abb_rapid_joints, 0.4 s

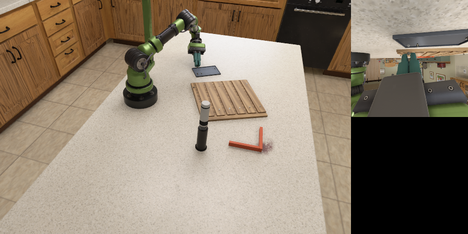R joints -55 65 35 71 -107 142 -78, 207 347 47, 29 -77 -57, 89 43 -14, 6. Camera 465 -930 772, -22 72 -66, 95 30 1
MoveAbsJ [-54.7,64.9,35.3,71.1,-107.4,142.2,-78.0], vmax, fine, tool0;
g_MoveTo 6.1;

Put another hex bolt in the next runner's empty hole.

MoveAbsJ [-32.6,59.5,51.2,79.2,-99.5,129.4,-66.6], vmax, fine, tool0;
g_MoveTo 0.1;
